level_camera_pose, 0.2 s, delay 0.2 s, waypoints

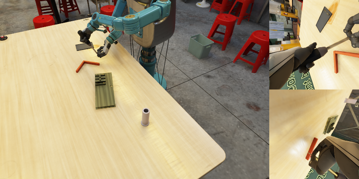R -293 785 1173, -89 46 0, 12 24 -96, 0, tips 18 39 106, 19 52 108, 7 45 63. L -363 665 1097, -30 74 -60, 77 -18 -61, 0, tips 67 -95 78, 21 -32 72, 5 -29 61. Base. Camera 833, 0 71 71, 100 -1 0
R427696543411546500512524404000t500500500i500500500m500500500 L409666524470574440577482439000t500500500i500500500m500500500 B500500500

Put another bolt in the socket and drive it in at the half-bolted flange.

R426696543t501504498i501496498 L412666523491569428588471461000t498500502i500500493m500494497
